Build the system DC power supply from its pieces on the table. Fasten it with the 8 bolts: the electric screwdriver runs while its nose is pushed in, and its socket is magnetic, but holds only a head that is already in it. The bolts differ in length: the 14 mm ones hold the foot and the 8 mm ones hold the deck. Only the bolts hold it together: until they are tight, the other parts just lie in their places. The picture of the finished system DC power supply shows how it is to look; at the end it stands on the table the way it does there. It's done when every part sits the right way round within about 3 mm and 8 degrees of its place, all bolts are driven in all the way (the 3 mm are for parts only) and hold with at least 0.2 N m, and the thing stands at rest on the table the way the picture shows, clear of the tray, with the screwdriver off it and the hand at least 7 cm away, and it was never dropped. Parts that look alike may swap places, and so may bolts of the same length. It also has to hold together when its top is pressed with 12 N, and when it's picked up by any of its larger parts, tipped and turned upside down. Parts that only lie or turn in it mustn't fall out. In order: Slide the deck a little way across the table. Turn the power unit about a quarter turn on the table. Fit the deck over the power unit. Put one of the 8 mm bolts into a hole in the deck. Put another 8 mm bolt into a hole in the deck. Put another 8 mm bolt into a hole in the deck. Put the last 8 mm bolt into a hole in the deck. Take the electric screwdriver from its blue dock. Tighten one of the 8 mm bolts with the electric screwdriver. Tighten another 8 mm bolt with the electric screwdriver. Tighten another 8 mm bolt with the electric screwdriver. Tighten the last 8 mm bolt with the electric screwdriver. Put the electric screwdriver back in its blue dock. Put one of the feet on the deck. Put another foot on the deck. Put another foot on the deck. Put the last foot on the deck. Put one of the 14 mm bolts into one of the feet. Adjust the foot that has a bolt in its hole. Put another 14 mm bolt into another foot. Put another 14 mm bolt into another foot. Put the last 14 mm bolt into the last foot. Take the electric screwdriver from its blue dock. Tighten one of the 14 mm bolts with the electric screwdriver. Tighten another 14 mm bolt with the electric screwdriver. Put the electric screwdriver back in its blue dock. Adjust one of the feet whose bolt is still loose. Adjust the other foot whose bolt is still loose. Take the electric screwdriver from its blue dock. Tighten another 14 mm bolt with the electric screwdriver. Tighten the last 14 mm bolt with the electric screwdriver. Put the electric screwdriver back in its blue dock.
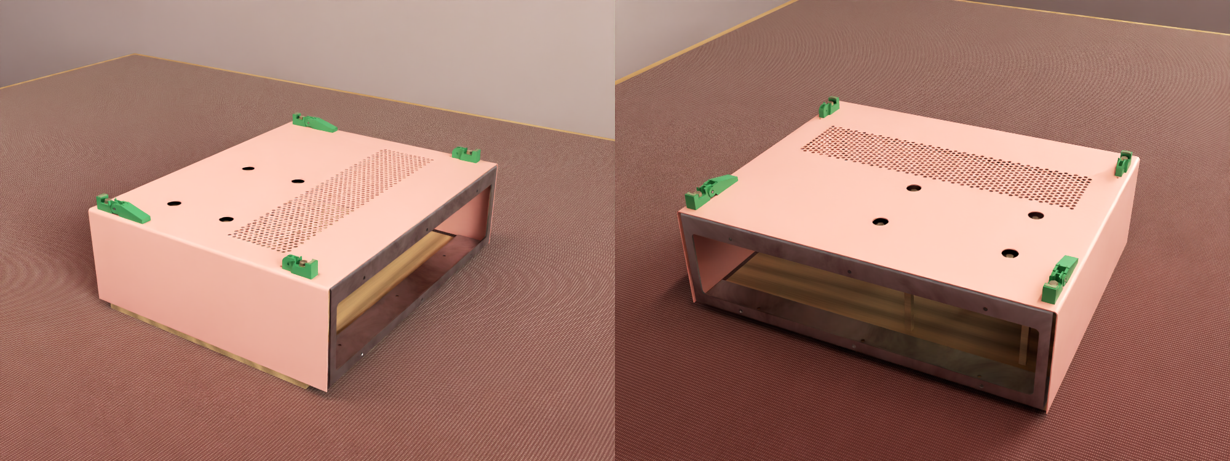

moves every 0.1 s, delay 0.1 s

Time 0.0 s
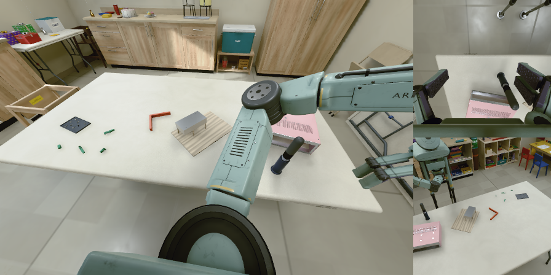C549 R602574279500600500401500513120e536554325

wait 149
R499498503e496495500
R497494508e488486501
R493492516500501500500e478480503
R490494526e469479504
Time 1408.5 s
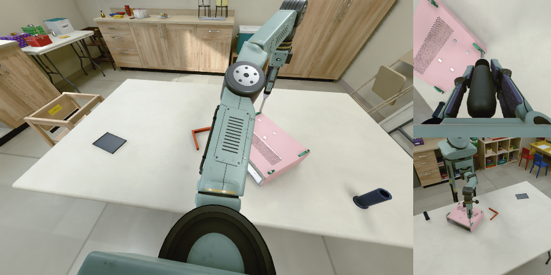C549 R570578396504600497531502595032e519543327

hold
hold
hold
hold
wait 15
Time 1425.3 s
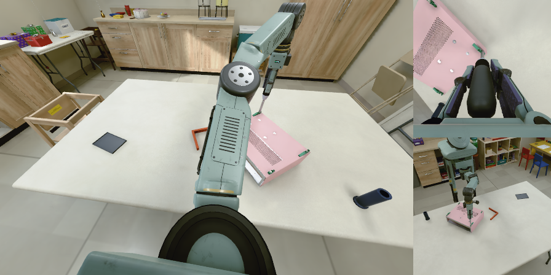C549 R569579396503600497531502595032e516543327

R518490475499507499500
R524495465499510499500
R526499462500512499500
R528499460500512499500
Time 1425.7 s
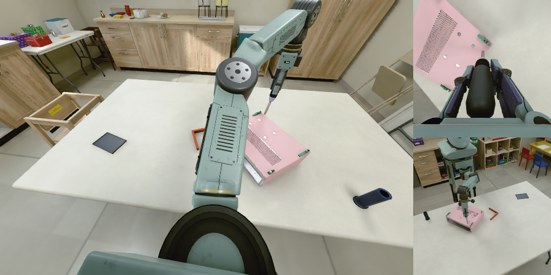C549 R577578385502600497542502591032e512540327

R529498460499512499500
R530498459499513500500e506500499
R530499459500513500500
R529499460500513499500
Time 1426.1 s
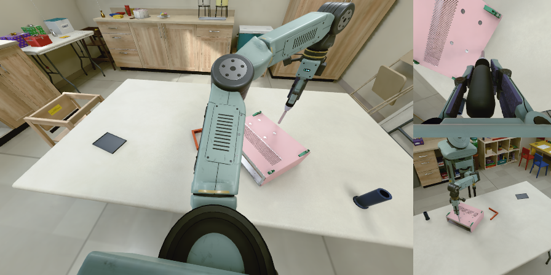C549 R590578367502600496559502581032e513540326

R528498461499512499500
R528498459499513500500
R529499458500513500500
R529498460500512500500
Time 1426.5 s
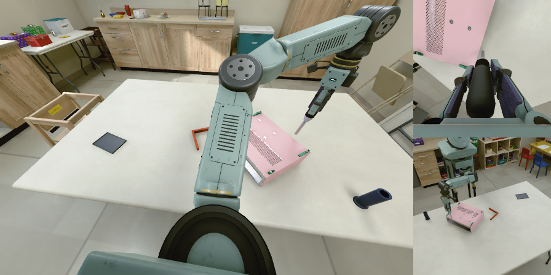C549 R603578349501600496573502568032e520539325

R530498460500513500500
R529498460500513500500
R529498460500512499500
R530499459500512499500
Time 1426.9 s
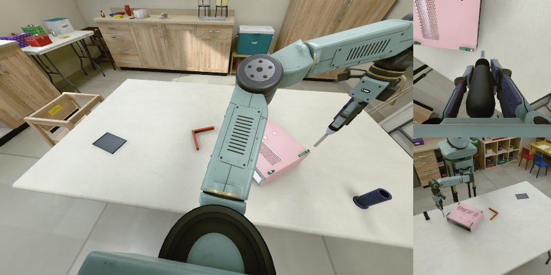C549 R616577331501600496585502553032e530538321

R530500460500512500500
R530501461500512500500
R530501459499513499500
R529499460500513499500
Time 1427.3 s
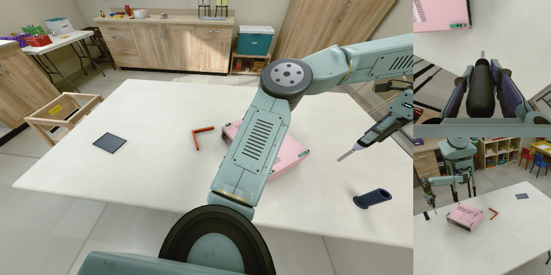C549 R630578314500600496593502536032e543539315

R529498460500513499500
R528498461500512500500
R525500465500510500500
R522501470500509499500
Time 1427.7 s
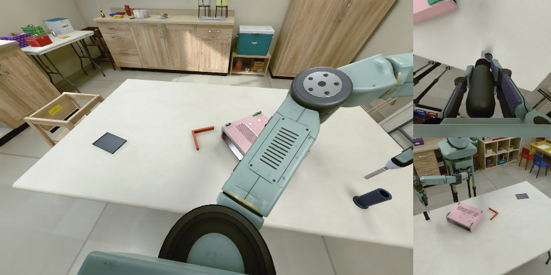C549 R642578296499600495599502517032e557540305

R517500477500507499500
R512499483500505499500
R506499492500503500500
R502499498500501500500
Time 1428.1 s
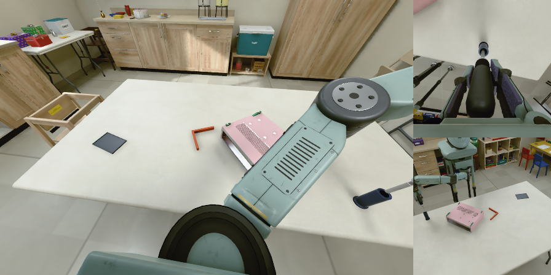C549 R649578287499600495600501508032e563541299

R500499500
hold
hold
hold
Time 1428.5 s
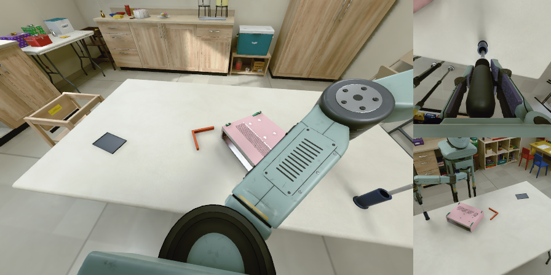C549 R649578287499600496600501507032e563541299

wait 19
R499505501
R499512503
R499520503
R499527501
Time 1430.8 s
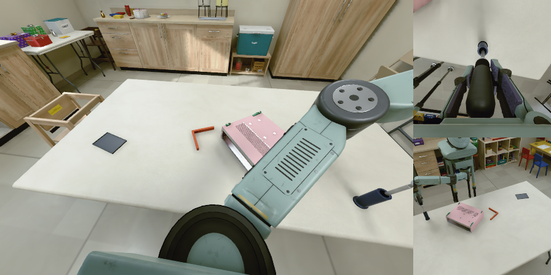C549 R649582288499600496600501507032e562543302

R500531500
R500532499
R500527500
R500520500
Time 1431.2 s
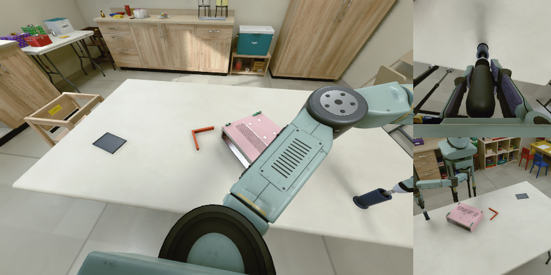C549 R649596288499600496600501507032e561549306

R500514499
R500510499
R500508500
R500507501
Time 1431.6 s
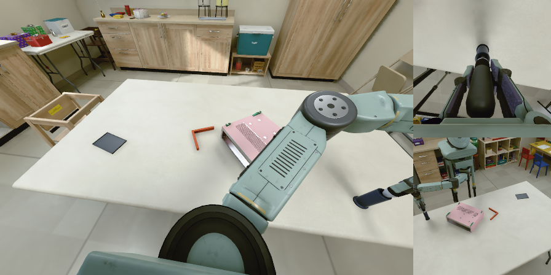C549 R649602288499600496600501507032e561551307

R500505500
hold
hold
hold
hold
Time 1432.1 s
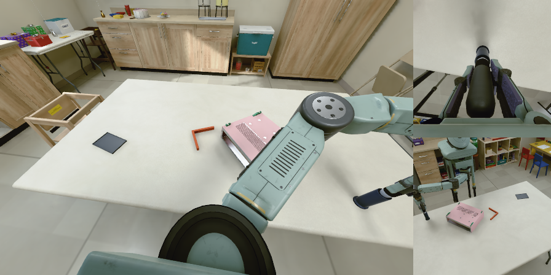C549 R649604288499600496600501507032e561552307

hold
R500501498499500500516
hold
hold
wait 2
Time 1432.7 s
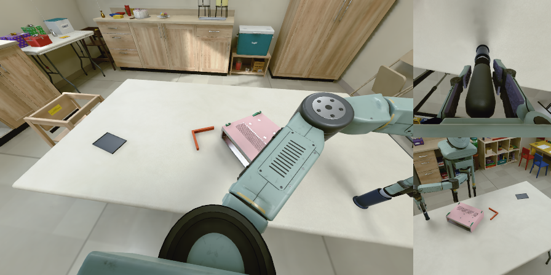C549 R649604287499600496600501507049e561552307

hold
hold
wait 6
R500499500
R500495500
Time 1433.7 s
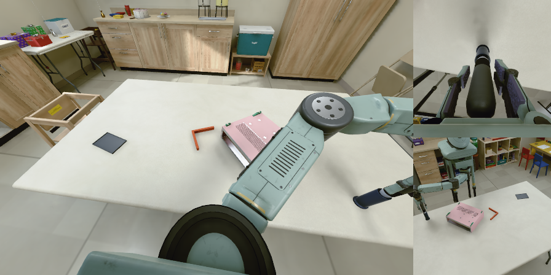C549 R649604288499600495600501507048e561552307

R500490500500500500503
R500483500
R499477500500500500504
R499471499
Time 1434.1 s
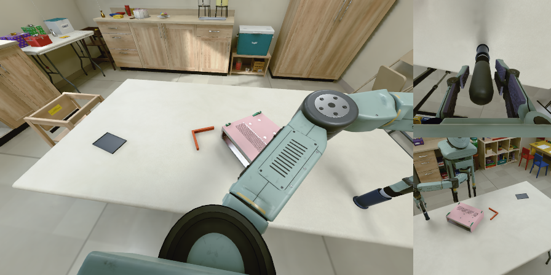C549 R649597288499600495600501507054e561549306

R500465499
R500467499
R500472500
R500480501
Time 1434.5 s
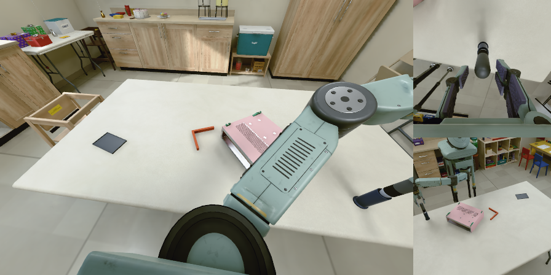C549 R649583288499600495600501507053e562542302

R500488501500500500506
R500494500
hold
R500500500500500500496
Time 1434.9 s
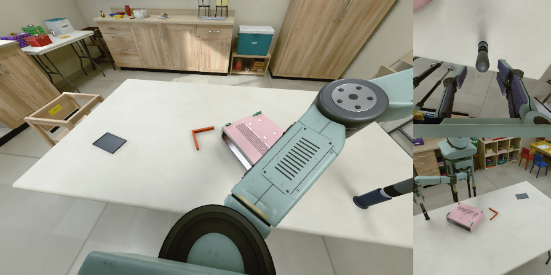C549 R649580288499600495600501507059e562541301

hold
hold
hold
hold
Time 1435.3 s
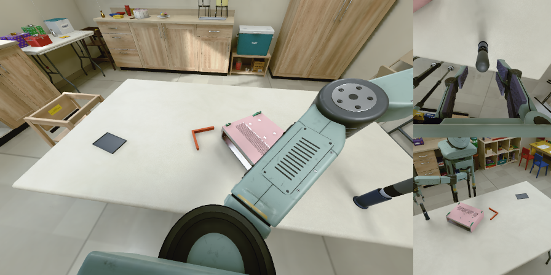C549 R649580288499600495600501507056e562541301

hold
hold
hold
hold
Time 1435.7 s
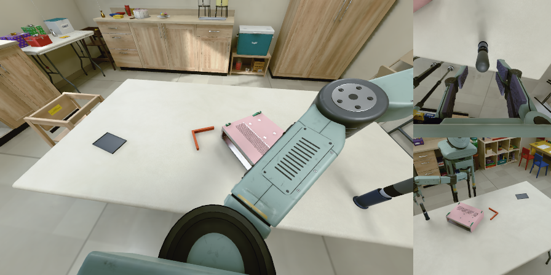C549 R649580288499600495600501507056e562541301

hold
hold
hold
hold
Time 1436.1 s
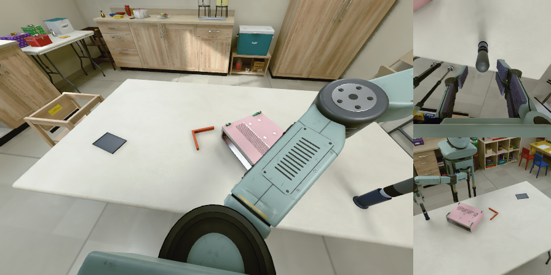C549 R649580288499600495600501507056e562541301

done
